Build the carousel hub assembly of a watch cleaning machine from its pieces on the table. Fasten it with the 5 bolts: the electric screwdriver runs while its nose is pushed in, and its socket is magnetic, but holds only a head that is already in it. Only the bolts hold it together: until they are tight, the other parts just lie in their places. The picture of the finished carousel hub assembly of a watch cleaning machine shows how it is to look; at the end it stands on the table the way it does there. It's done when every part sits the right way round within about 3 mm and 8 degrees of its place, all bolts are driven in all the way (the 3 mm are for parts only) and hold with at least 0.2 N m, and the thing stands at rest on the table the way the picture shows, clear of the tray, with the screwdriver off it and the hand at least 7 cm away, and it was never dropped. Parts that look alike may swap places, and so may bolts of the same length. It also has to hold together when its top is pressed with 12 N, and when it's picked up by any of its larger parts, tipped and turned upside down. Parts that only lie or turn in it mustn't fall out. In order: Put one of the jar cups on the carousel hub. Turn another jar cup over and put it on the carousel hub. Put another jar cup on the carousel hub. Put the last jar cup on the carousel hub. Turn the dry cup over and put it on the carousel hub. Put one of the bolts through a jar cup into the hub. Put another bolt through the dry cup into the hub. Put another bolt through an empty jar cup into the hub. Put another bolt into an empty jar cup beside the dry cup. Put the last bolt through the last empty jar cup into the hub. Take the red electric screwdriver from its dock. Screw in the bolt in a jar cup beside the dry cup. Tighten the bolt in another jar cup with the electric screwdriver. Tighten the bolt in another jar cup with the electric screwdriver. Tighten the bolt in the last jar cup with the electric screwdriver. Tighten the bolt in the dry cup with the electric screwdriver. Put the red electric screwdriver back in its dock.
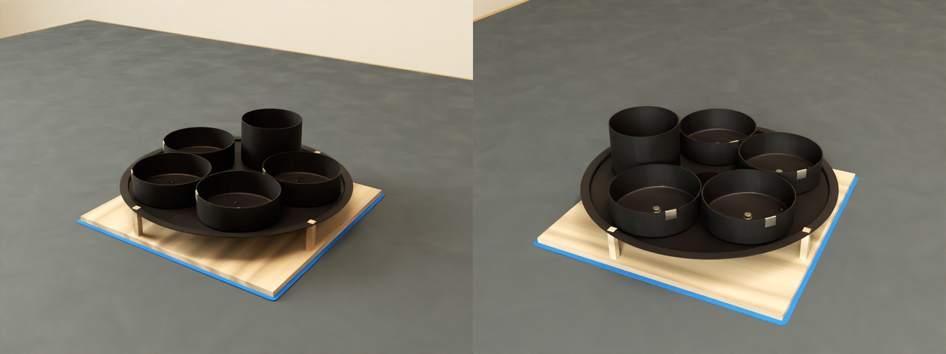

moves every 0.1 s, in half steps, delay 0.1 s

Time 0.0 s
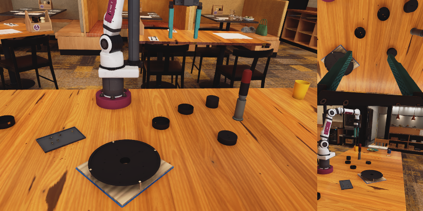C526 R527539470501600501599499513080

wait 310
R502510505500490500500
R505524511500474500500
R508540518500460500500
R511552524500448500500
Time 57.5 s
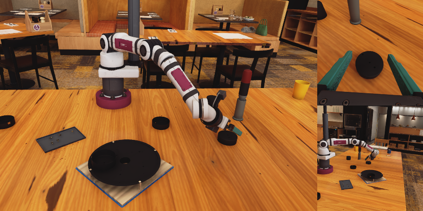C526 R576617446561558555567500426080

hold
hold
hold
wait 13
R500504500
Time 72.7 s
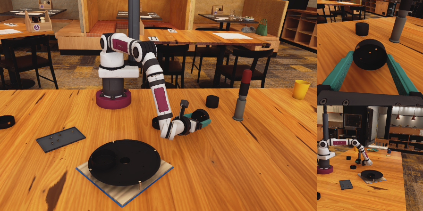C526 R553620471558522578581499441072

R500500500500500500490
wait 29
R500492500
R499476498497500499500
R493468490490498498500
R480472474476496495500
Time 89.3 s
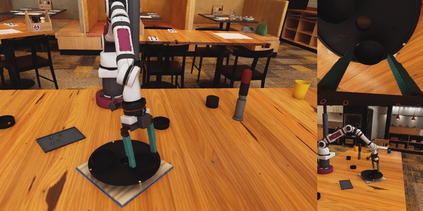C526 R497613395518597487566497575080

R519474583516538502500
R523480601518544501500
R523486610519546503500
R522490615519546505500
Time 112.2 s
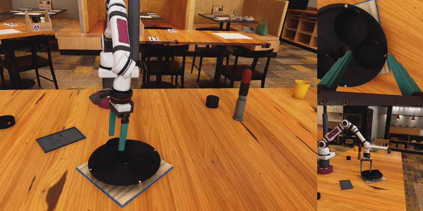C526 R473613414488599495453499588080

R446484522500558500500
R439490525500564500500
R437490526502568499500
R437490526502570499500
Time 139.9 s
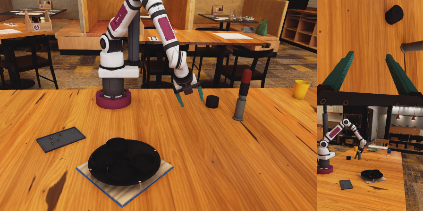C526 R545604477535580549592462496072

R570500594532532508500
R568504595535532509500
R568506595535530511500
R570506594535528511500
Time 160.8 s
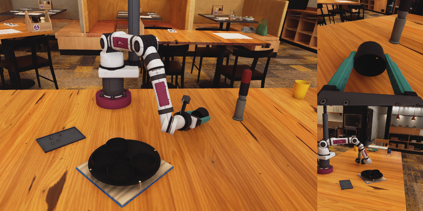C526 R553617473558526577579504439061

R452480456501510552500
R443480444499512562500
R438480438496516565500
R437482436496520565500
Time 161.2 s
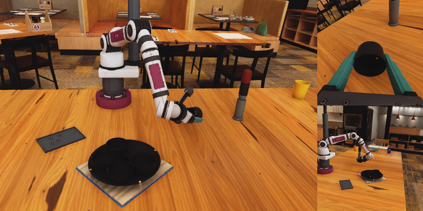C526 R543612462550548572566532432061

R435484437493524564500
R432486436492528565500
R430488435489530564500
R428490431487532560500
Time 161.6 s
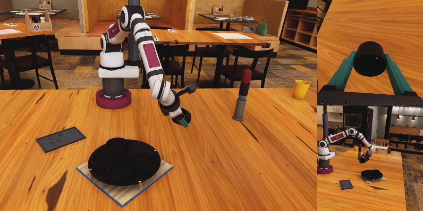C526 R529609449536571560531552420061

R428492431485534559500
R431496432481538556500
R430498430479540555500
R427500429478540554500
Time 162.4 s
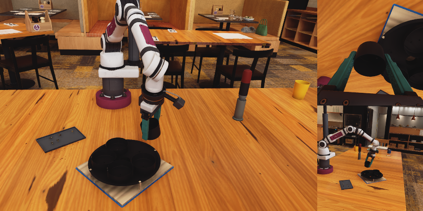C526 R500607419495597526449520416061

R463524466478526525500
R481538482486516517500
R492540492
R498532496
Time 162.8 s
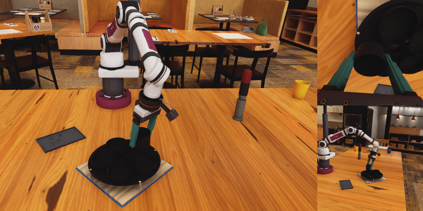C526 R493613413482597515434499425061

R500518500
R500506500
R500500500498500501500
hold
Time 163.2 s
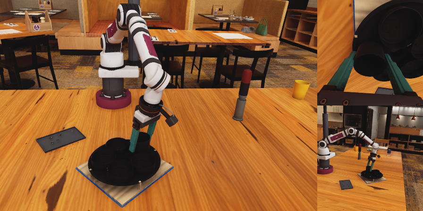C526 R493616413482597514434499425061

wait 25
R500500500
R499504498
R497508497
R497508497
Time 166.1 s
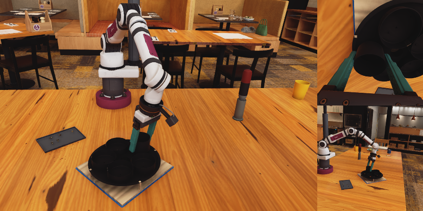C526 R493617413482597514434498425061

R497508497
R499510498
R499510498
R500508500
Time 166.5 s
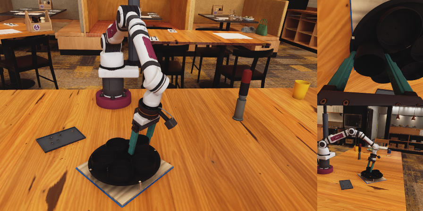C526 R492619412482597514434498425061

R500510500
hold
hold
hold
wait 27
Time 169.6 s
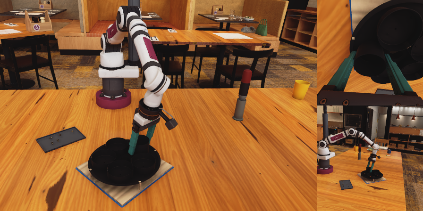C526 R493619412481597514434498425061

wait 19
R500508500501500497514
R500508500501500497511
R500504500
R498496501
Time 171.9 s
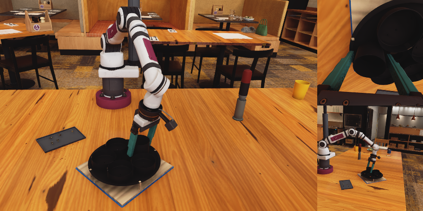C526 R492620412481597514434498425075

hold
R500490500
R503480501
R503466501
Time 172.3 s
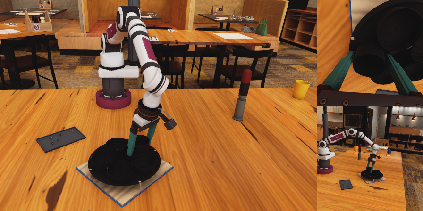C526 R492619412482597514434499425072

R500456500
R495456502
R489464509
R485476515
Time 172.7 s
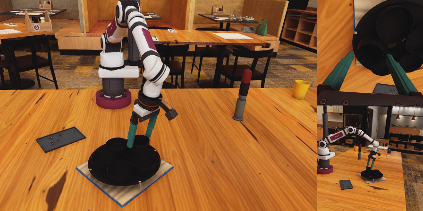C526 R492610412482597514434498425072

R485490515
R488500512
hold
hold
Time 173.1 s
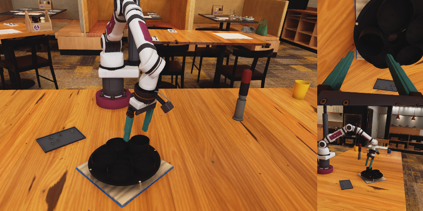C526 R489607415482597514434498425072

R500500500500500500473
hold
hold
hold
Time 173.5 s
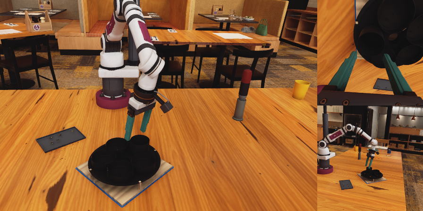C526 R489607415482597514434498425052

hold
R500502500
R500506500
R500508500
R500508500
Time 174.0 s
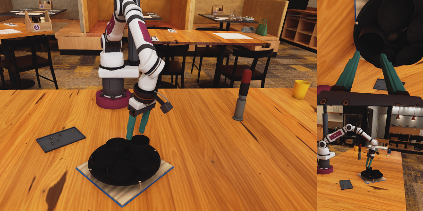C526 R489608415482597514434499425045

R500508500
R500506500
R498506501
hold
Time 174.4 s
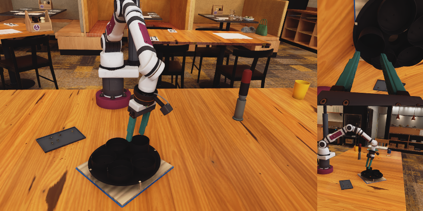C526 R489609415482597513434498425045

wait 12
R498508501502500499500
R498512501
R496514502502500499500
R495518502504500498500
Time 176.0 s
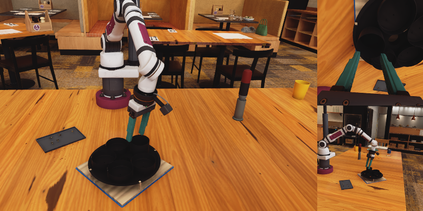C526 R489609415482597514434499425045

hold
R495520502
hold
R495522502
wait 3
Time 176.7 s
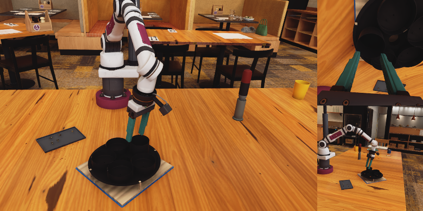C526 R489609415484598514434500425045

hold
R495518504
R497514503501500502500
R496510502
R498506501501500502500
hold
R500506500
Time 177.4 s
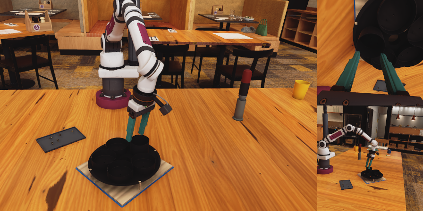C526 R489609415483597514434499425045

hold
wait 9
R496508502
R495512502
R495514502
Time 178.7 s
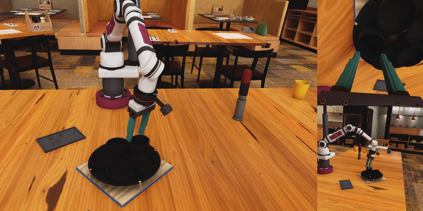C526 R489609415482597514434499425045

R495516502502500499500
R495518502
R495520502
R495522502
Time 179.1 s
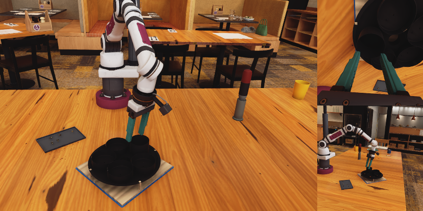C526 R489609415483598514434500425045

hold
hold
hold
R496520502502500499500
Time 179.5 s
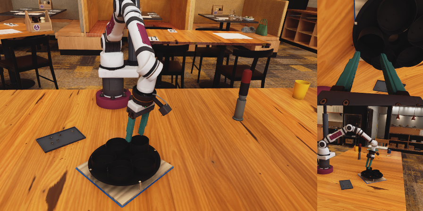C526 R489609415483598514434500425045

hold
R496518502
R496514502501500502500
R498508501
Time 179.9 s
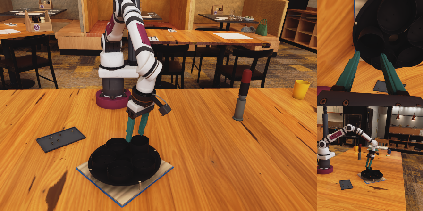C526 R489609415484598514434500425045

R500504500499500503500
hold
R500504500
hold
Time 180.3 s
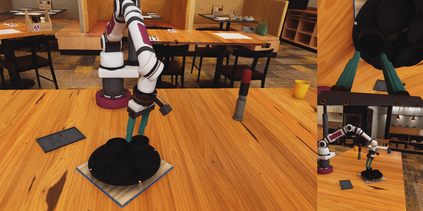C526 R489609415482597514434499425045

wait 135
R498498501500500500468
R492486501500502500500
R480476504497504499500
R451482513495508498500
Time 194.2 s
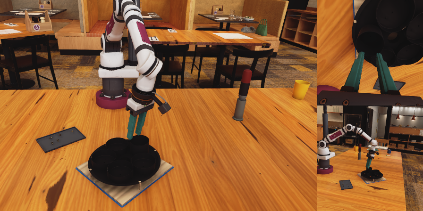C526 R487608415483597514433499425019

R424492521494510496500
R407500526494512496500
R400502527492514497500
R400504527491516495500
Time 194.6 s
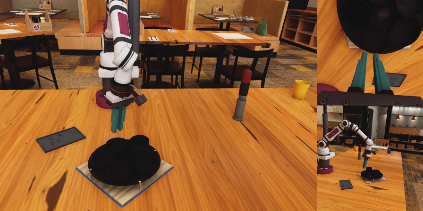C526 R471606420487599510428498431013

R402506526493516494500
R401510528494514496500
R401516528494514496500
R402522526494514496500
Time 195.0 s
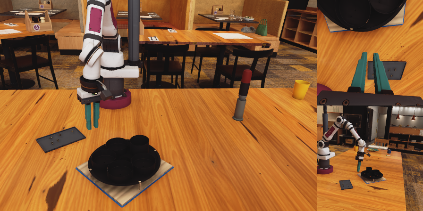C526 R450608425493600505420497440013

R404526525494514496500
R404528525494514496500
R408528525494514496500
R418526523494514496500
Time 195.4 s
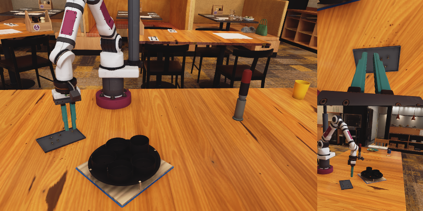C526 R429613430498600501414499449013

R435526520495510498500
R459528511497506499500
R481526506
R492516501
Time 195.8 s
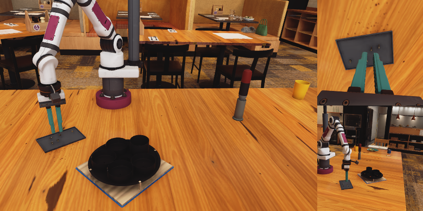C526 R418619433501600498411500455013

R496508502
hold
hold
hold
hold
